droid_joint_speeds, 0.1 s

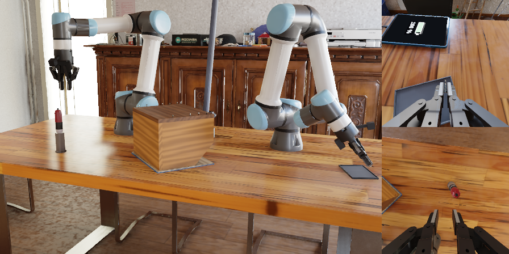R joints -27 -12 108 96 90 -33, 480 -482 302, 0 0 -100, 11 -99 0, 27. L joints -50 15 144 190 115 36, 369 740 67, -3 62 -79, 100 6 0, 6. Camera 1868 603 491, -92 -33 -22, -34 94 0

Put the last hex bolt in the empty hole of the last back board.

[0.00, 0.00, 0.00, 0.00, 0.00, 0.00, 0.68, 0.27, -0.78, -0.11, -1.15, -0.08, 0.37, 0.94]
